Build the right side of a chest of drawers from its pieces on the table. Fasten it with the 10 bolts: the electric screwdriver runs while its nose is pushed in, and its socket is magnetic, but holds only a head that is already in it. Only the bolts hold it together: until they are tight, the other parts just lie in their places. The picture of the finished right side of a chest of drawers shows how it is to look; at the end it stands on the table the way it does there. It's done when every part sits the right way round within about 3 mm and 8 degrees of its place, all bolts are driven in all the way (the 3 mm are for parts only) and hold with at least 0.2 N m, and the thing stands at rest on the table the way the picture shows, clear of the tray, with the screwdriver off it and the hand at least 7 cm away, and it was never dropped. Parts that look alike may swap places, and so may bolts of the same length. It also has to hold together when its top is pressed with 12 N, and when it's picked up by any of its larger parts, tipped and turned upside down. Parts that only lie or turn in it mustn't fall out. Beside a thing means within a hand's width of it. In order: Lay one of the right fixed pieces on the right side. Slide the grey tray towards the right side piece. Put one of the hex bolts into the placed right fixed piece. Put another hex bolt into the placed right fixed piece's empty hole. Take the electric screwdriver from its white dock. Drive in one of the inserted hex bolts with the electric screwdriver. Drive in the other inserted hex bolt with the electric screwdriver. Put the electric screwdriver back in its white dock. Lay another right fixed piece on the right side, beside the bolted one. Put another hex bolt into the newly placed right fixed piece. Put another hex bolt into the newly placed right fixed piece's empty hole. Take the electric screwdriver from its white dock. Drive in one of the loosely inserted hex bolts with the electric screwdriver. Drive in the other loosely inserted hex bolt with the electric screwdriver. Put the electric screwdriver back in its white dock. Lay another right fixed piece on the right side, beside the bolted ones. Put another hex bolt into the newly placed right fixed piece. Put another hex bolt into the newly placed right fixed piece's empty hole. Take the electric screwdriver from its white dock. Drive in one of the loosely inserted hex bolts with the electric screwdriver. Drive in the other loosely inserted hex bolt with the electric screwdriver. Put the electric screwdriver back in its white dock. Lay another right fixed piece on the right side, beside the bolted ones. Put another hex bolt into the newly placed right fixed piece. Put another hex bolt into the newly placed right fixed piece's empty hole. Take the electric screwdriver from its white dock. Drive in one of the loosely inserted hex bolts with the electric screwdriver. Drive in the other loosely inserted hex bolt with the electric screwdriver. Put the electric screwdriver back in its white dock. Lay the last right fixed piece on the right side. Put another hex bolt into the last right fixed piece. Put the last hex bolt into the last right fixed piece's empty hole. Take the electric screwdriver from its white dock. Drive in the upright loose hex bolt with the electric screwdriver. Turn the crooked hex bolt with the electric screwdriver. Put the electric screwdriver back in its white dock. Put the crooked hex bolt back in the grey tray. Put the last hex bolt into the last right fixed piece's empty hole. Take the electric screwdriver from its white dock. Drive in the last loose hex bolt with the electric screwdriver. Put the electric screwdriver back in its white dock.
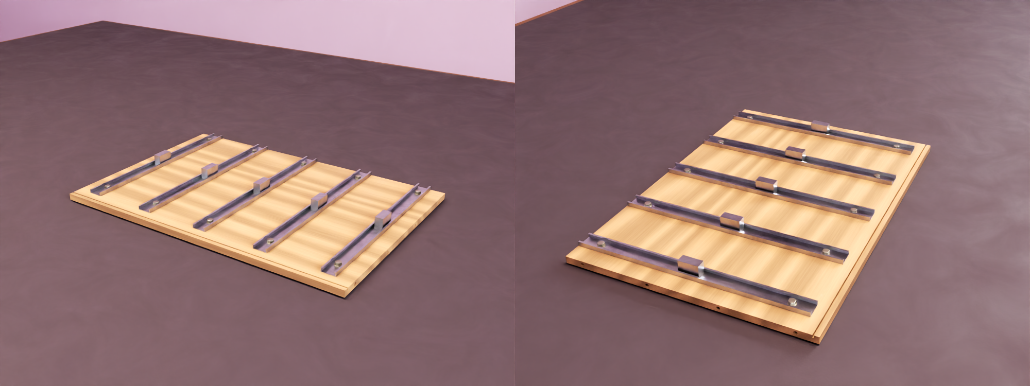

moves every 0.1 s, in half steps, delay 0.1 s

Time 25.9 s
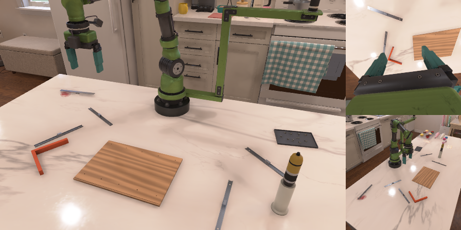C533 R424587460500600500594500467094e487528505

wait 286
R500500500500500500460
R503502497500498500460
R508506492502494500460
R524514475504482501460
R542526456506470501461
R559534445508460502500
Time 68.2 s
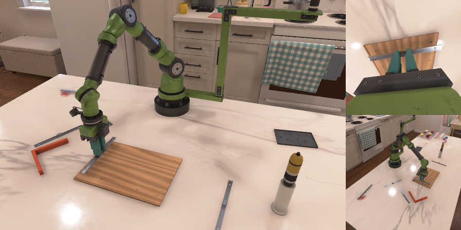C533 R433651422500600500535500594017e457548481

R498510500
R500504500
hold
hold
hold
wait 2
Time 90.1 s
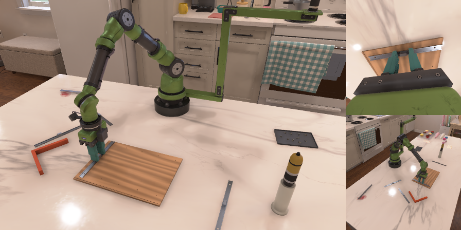C533 R432655422499600500535500594030e455550480

R518478494502494498500
R542480487504484499500
R568486478505474497480
R590494475507468497500
R602498473507464497500
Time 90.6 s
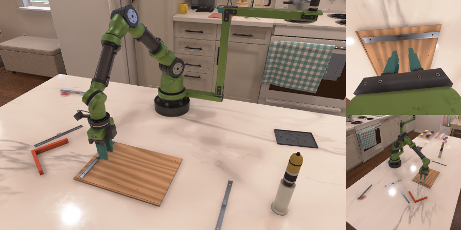C533 R443650419501600503522497598030e459548479

R608500475507464497500
R607500480507464497500
R608502485506464499500
R609502487504464499500
R613500490504466499500
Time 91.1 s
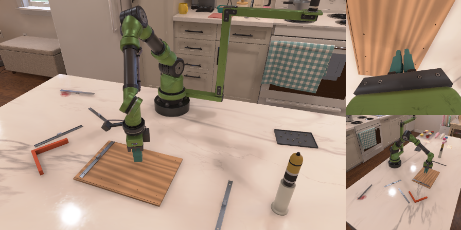C533 R469650414500600509491491599009e467547471

R613498496504466499500
R614496503502466500500
R615496507502468500500
R615496509502468500500
R612498512500468498500
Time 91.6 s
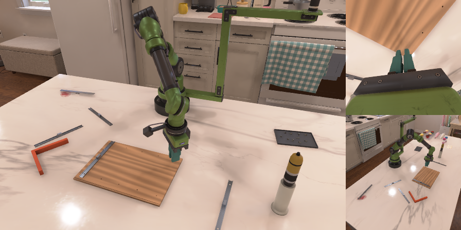C533 R500650413496599512460488591009e479547465

R613500515500468498500
R613500517500470500500
R612496523498470500500
R609494528498472498500
R608496532498472498500
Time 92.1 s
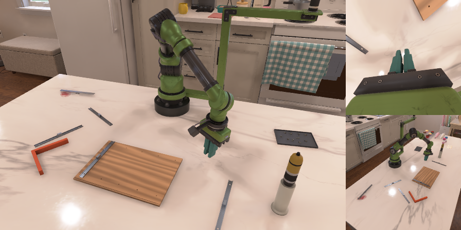C533 R534649419493599510433488573009e492548460

R607498534498472498500
R604500539498472498500
R601500545497472497500
R598500550497474497500
R597500552497474495500e550514497
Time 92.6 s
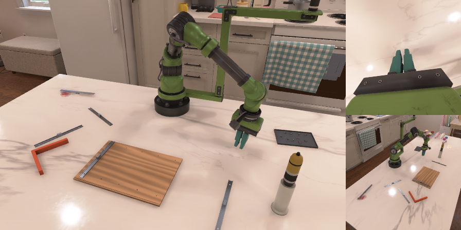C533 R562649429492600506416490553009e507551458

R598500556497476495500
R596500558497476495500
R595500560497476495500
R593500563497476493500
R587498568497478493500
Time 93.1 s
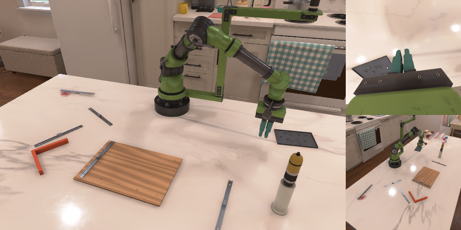C533 R588649445495600502406495533009e522554459

R576500566497480493500
R556512553499484496500
R538520533499490496500
R519518516
R507512506500498498500
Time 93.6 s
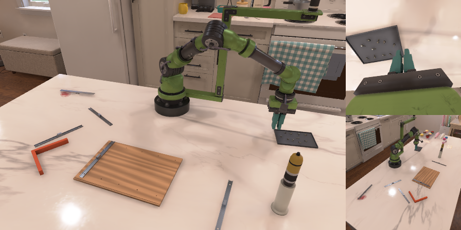C533 R604651459499600500402500519009e535558463

hold
hold
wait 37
R500502500
R500508498
R501514496
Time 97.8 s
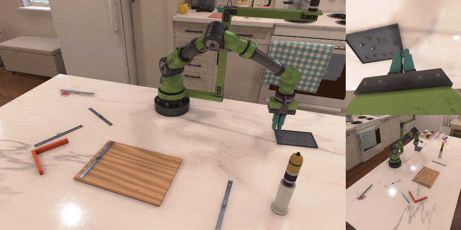C533 R604652459500600500402500518009e535559462

R501520496
R500526498
R500520498
R500512498
hold
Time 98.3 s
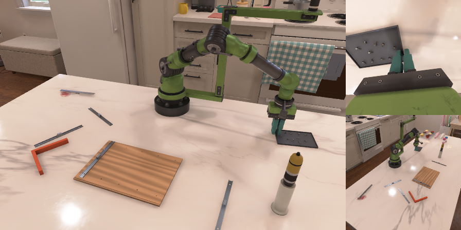C533 R605657458500600500402500518009e537562461

hold
R498500500500500500490
hold
R500500500
hold
hold
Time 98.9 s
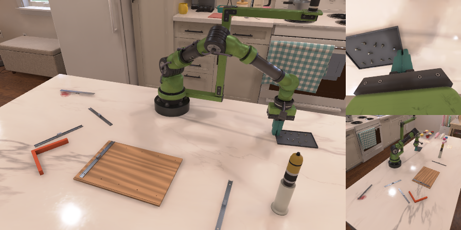C533 R605658458500600500402500518003e537562461

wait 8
R498500500
R494500499
R488500497
R479500495
R470500496
R462502494e477490493
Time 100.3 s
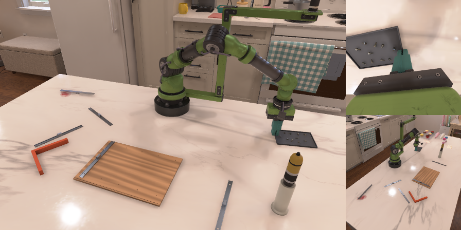C533 R603658458502600500402502517003e535561460

R459502493
R453502492
R451502491
R453502492
R453502492
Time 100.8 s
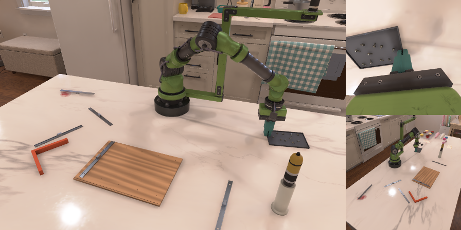C533 R595658457502600500401502516003e529558459

R453502492
R450500493
R450502493
R453502492
R452502494
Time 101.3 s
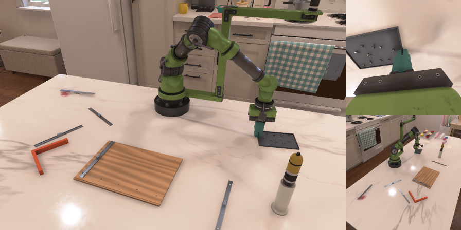C533 R585658455502600500401502517003e521554459

R452502494
R452502494
R453502492
R453502492
R450502493
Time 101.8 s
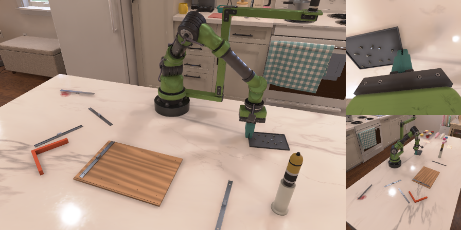C533 R575658454501600500401501516003e515551460

R452502494
R454502494
R454502494
R454502494
R457502492
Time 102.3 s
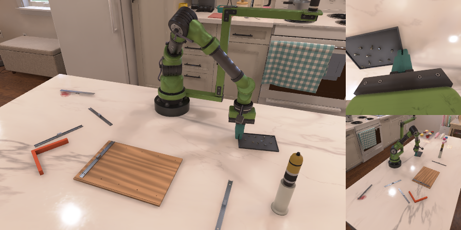C533 R564658453501600500401501517003e507547462

R459502493
R457500492e474494505
R455500492
R457500492
R452500494
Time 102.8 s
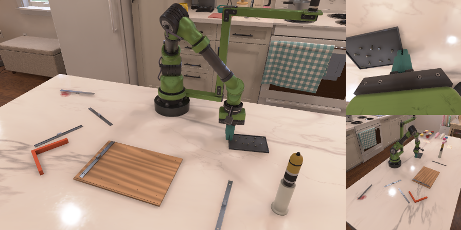C533 R555658451502600500401502517003e500545463

R454500494
R454500494
R461502493
R464500496
R468500497
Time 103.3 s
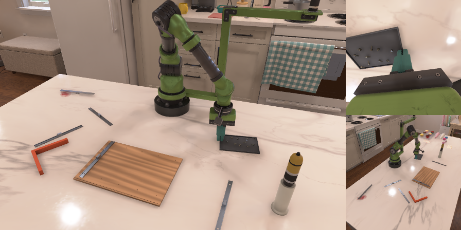C533 R546658450502600500401502516003e495543466

R480500498
R486502499499504504514
R490502500499504504507
hold
R494500499
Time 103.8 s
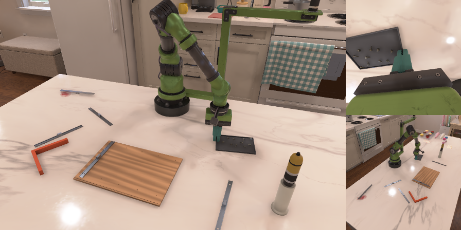C533 R542658449501600500402500517006e493543467

hold
hold
hold
hold
hold
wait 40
